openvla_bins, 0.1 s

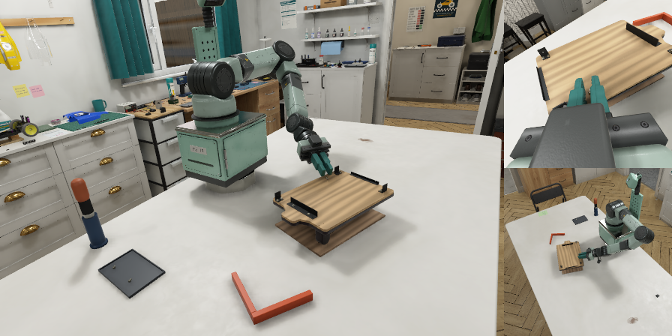R 224 6 928, 25 70 -67, -97 17 -19, 13. Camera 517, -8 -91 -41

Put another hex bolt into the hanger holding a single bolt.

128 128 129 119 130 126 35
